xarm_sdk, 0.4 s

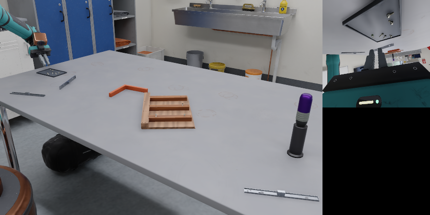R 545 480 61, 9 -80 -59, 99 14 -4, 11. Base. Camera 207 -1269 526, 49 77 -41, 85 -53 -1
arm.set_servo_cartesian([544.7, 479.6, 60.7, -176.3, 53.8, 100.9])
arm.set_gripper_position(86)
base.move(0.0, 0.0, 0.0)

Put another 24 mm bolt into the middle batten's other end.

arm.set_servo_cartesian([540.4, 489.0, 40.0, -179.8, 54.2, 96.5])
base.move(-0.1, 0.1, 0.0)
